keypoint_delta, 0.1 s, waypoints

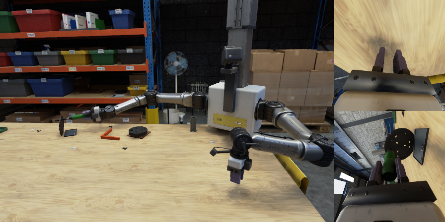R -587 467 1395, -98 6 -19, 6 100 1, 30. L 270 525 728, 0 100 0, 60 0 80, 24. Base. Camera 583, -1 31 95, 100 3 0

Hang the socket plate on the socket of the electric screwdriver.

R508496502502537501500478500 L500500500 B500500500
